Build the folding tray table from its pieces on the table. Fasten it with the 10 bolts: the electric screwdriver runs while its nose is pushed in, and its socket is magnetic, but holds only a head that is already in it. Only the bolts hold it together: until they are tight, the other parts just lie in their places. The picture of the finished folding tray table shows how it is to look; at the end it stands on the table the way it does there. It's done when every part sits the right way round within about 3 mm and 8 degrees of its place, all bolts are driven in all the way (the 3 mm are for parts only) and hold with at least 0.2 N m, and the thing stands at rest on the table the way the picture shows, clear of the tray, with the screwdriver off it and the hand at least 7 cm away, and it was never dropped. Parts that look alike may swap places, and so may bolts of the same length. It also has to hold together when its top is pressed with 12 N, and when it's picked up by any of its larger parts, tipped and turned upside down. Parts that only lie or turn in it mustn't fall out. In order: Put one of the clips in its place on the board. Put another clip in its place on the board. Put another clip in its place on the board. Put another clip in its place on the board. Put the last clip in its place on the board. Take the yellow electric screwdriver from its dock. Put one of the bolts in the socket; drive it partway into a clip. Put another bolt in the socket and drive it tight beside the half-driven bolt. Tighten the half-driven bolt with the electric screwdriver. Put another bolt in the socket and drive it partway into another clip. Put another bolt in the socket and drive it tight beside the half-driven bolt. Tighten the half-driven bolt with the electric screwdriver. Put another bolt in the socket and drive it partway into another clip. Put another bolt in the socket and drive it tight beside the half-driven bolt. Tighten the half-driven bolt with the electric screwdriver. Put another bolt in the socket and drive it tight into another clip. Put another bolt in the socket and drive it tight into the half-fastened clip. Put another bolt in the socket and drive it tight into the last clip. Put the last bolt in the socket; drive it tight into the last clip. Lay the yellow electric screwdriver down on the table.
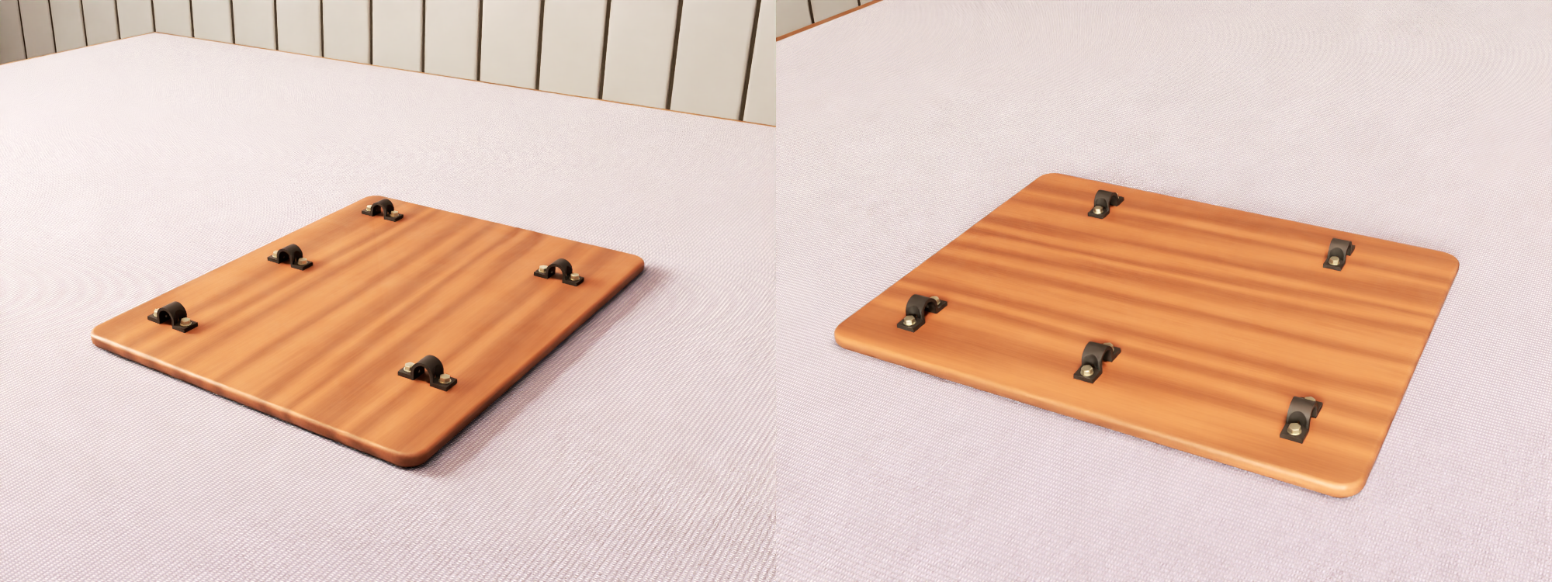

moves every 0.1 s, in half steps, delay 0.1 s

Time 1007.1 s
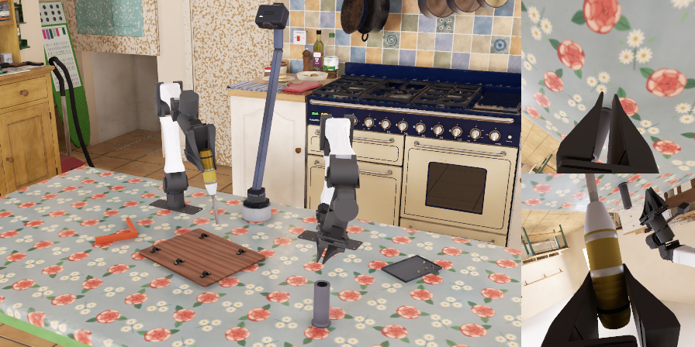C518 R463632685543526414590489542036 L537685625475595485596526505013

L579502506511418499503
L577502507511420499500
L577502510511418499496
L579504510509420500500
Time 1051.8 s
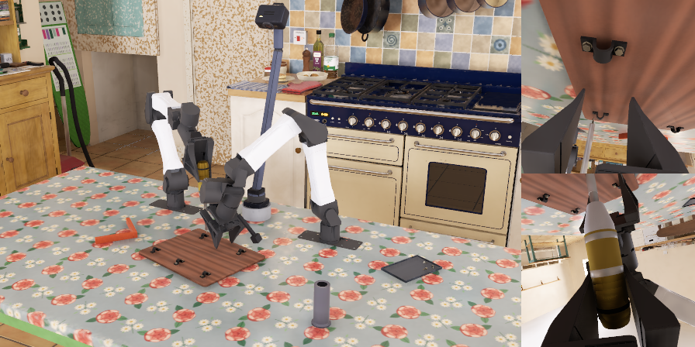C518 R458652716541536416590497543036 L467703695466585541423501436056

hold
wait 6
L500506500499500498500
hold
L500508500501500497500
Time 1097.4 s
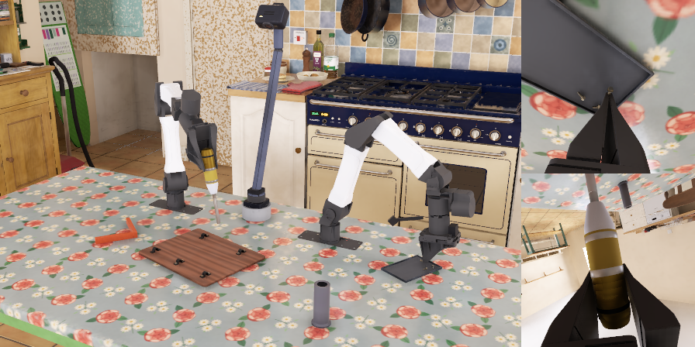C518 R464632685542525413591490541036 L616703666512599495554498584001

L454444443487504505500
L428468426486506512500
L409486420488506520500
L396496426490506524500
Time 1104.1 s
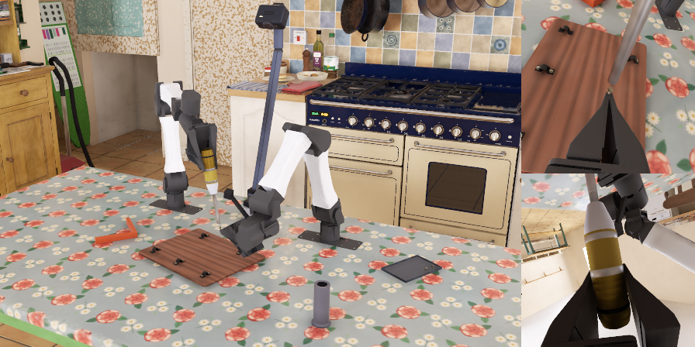C518 R464632685542525413591490541036 L467686680438554557566495575001

L494486501507498508500
L493488504506500506500
L497490502505500504500
L496490500506500506500
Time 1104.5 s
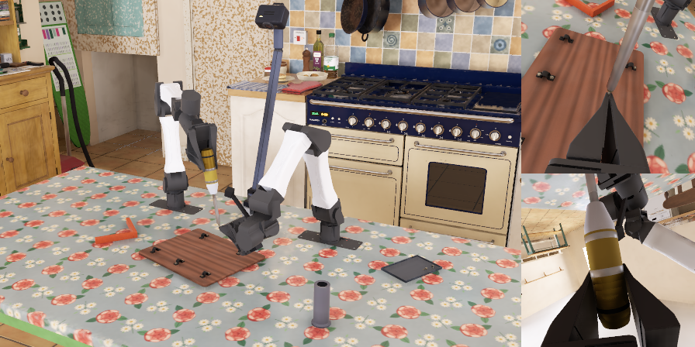C518 R464632685542525413591490541036 L466683681436550558565495576001

hold
L495490503
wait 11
R507454492483498491500 L494480501505500509500
R506490499496498497500 L490460503507500517500
R506530506508498502500 L486438503509500525500
R499574510523498508500 L481414504514500533500
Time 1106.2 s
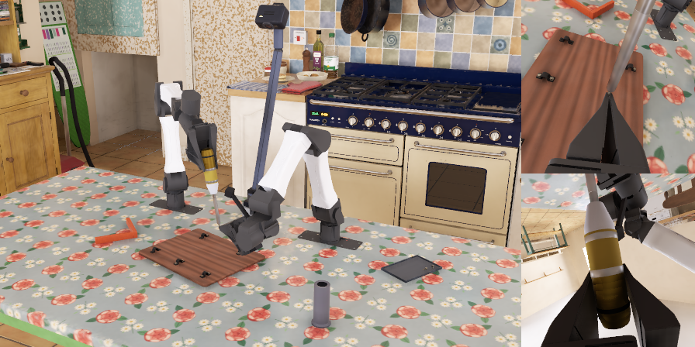C518 R464632685543526413590489541036 L466683681435549559565495576001

R497598515532498512500 L480400505515500540500
R501608518535498513500 L479398503516500541500
R497588511527498512500 L482408501513500536500
R500548500515498506500 L487432501510500526500
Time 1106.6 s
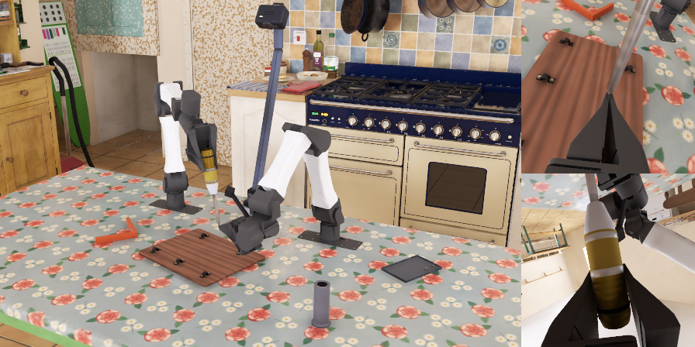C518 R464633685543526413590489541036 L466682681435547559565495576001

R503508494501500502500 L490456499505500518500
R505468493488500495500 L494476497501500511500
R501448490482500492500 L496488497500500504500
R505448493480498493500
R505448493
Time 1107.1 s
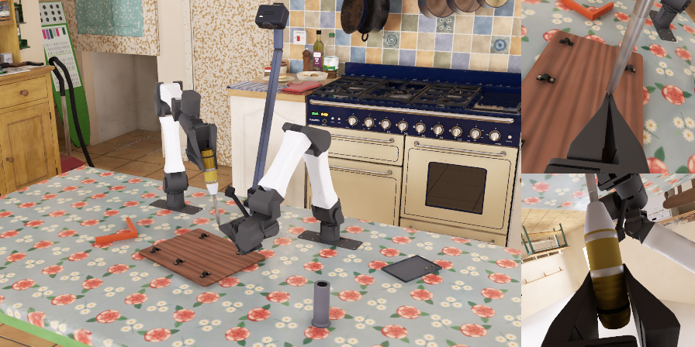C518 R464632685543525413590489541036 L466683680435548559565496576001

hold
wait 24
L496486497503500505514
L496486497503500505509
hold
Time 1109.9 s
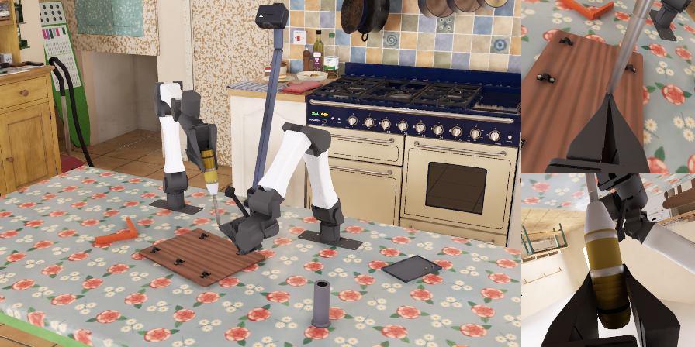C518 R464632685543525413591490541036 L466683680435548559565496576012

hold
hold
hold
hold
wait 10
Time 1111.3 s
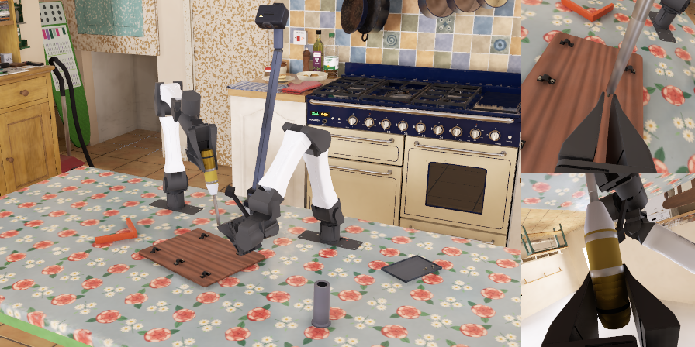C518 R464632685542525413591490541036 L466682680435548559565496576010

hold
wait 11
R505438493 L501498493501500502500
R504428491476498490500 L507508487
R502414495474500490500 L513516483497502502500
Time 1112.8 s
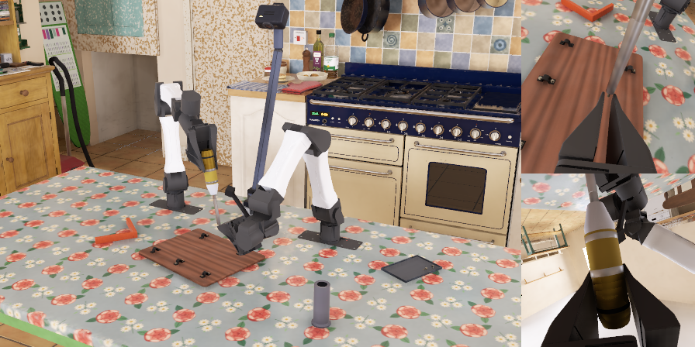C518 R464632685543526413590490541036 L466682680435548559565496576010

R501402502471500489500 L522520485490508503504
R495412516473500492500 L522512502476520511500
R490432535476502495500 L515500522462534522504
R482452554480502497500 L510500534450544530500
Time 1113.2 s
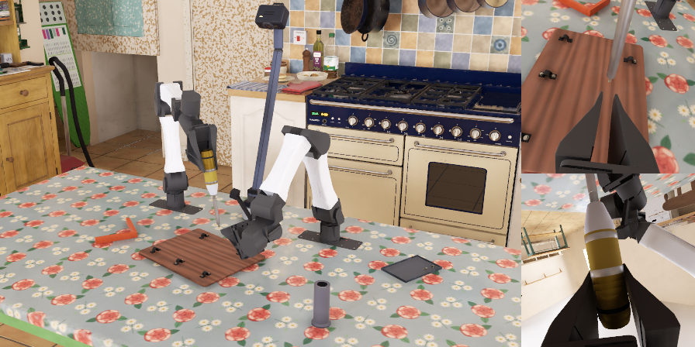C518 R464632686542527413591490541036 L470685679436550559570505571014

R477470566483502498500 L506504538444548534503
R476484567484504500500 L504506539443550537500
R475494562485504502500 L506506536443552537504
R477498557487502501500 L509508532444552536500
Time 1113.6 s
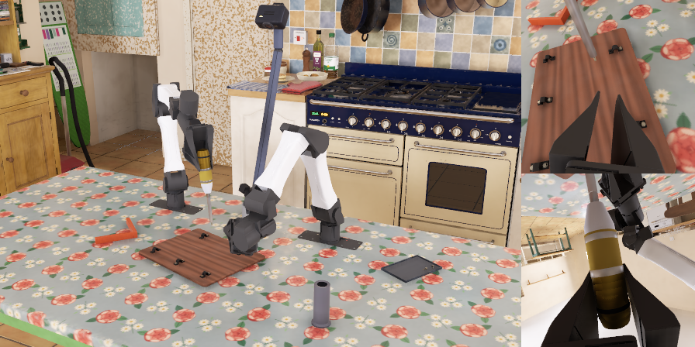C518 R459637698539530413592493539036 L471687686443556560582541540021

R481496548484502500500 L508510526445552538504
R489486529 L506506522448554538500
R497478511475500493500 L508504523449556536504
R502466495 L507498517451556535500
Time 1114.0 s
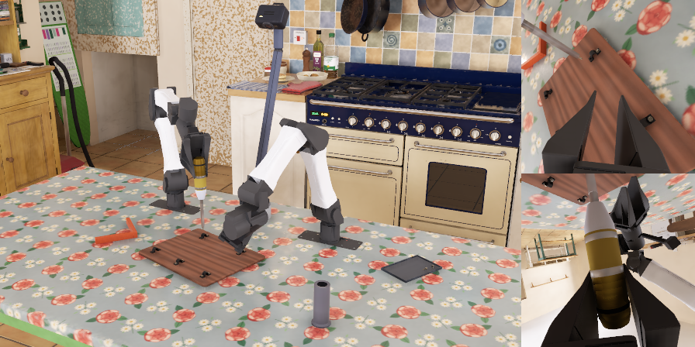C518 R455647710536536414593497537036 L474689693450563559575565493029

R504456486 L505492513452556536504
R506446485 L502490508454558537500
L501490506454558537503
L498490501455558534500
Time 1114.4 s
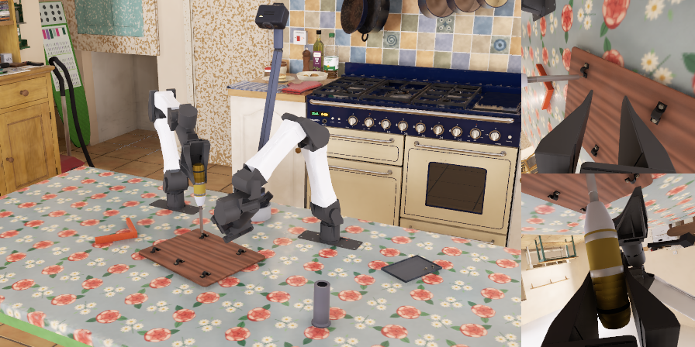C518 R454652711536537414593497537036 L475690696457570557547571448037

L496490500455558534504
L489492497454560537500
L485494494454560537504
L483498494456560536500
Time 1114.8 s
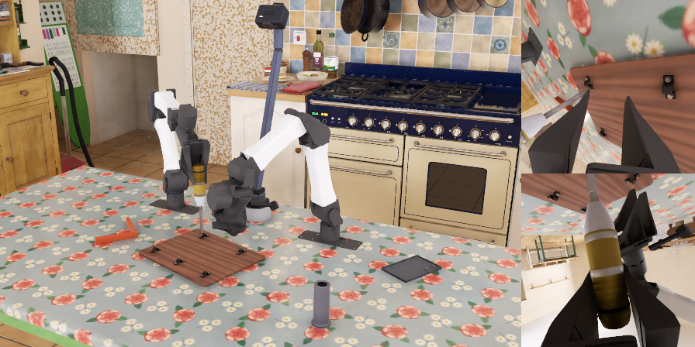C518 R454653711536537414593497537036 L475690696461576552505558419044

L480502493459560537504
L478506494459562537500
L477512497458562535503
L478520498460560532500
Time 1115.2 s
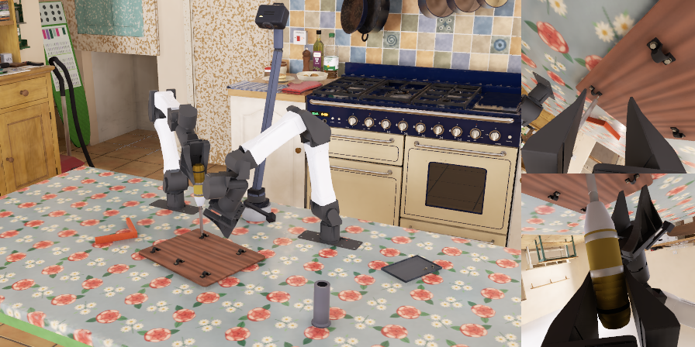C518 R454653711536537414593497537036 L472692696463580548459532415052

L478524498464554530500
L483532498473542522500
L491544500484528512500
L496544500490516503500
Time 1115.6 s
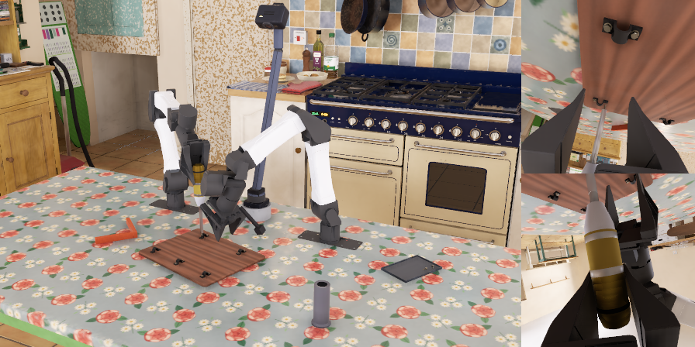C518 R454653711536537414593497537036 L468697696465583543428504431055

L498540501
L501530502
hold
hold
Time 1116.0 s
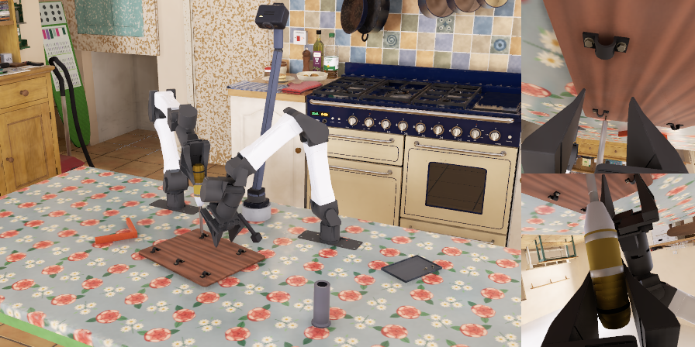C518 R454653711536537414593497537036 L467702696465584542423501436055

L503512501497502499500
hold
hold
hold
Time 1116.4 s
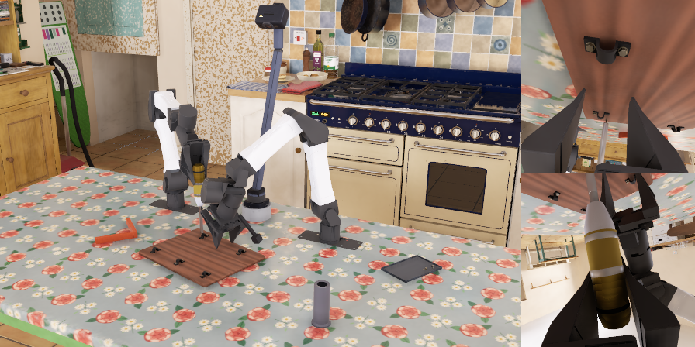C518 R454653711536537414593497537036 L467703696465584542423501436055

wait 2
L500508500499502498500
L500506500499500498500
L500508500501500497500
L500510500
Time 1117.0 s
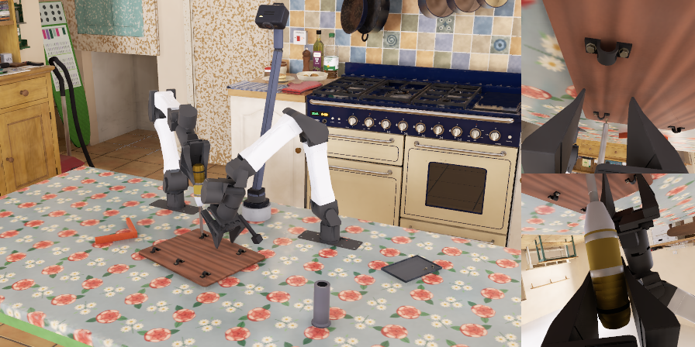C518 R454653711536537414593497537036 L467703696466584542424501435055

L501512502500502496500
L501512502500500496500
L506516499501500493500
L511522499500500491500
L518528499500500488500
L524534498500498484500
L525534500
L525534500
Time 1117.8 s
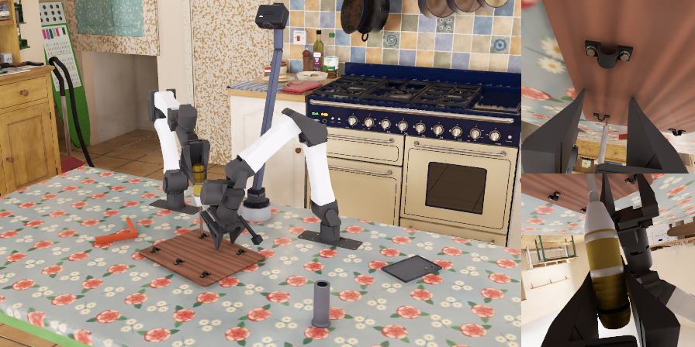C518 R454653711536537414593497537036 L468704696467584542424502435055

hold
hold
hold
hold
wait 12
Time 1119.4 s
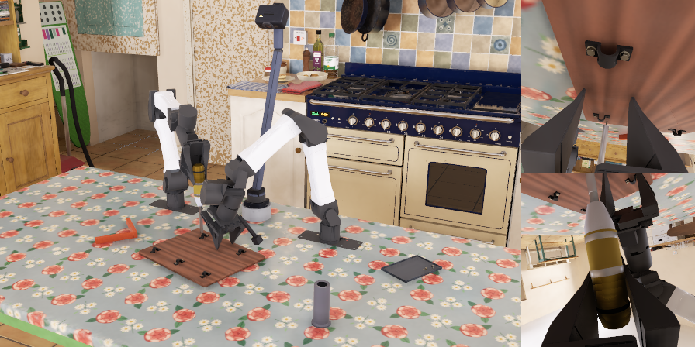C518 R454653711536537414593497537036 L468704696467584542424502435055

hold
hold
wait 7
R506434483
R506436483476500490500
